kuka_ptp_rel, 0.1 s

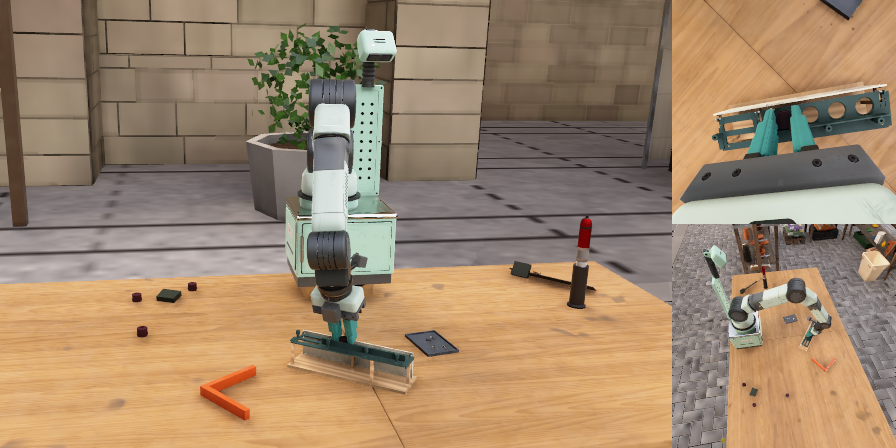R joints 11 59 0 87 12 56 16, 463 -83 80, -32 23 -92, 58 81 0, 22. Camera 1820 -398 693, -94 20 -26, 20 98 3

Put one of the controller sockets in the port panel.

GRIP(36.2)
